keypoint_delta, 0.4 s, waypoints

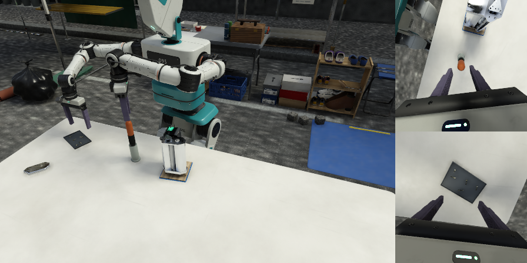R -665 811 1236, 0 100 0, -93 0 38, 110. L -327 625 1023, 0 100 0, 16 0 -99, 54. Base. Camera 887, -1 58 82, 100 2 0

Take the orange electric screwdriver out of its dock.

R500500500 L500510500498501500502501501 B500500500
